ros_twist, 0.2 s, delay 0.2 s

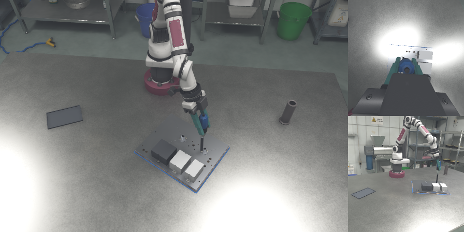R 398 207 176, 16 34 -92, 86 -51 -4, 30. Camera 1034 167 965, -65 -7 -76, -10 99 0

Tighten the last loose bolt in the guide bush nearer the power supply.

twist: {linear: {x: 0.001, y: 0.001, z: -0.013}, angular: {x: 0.00, y: 0.00, z: 0.00}}
gripper: {position: 0.000}
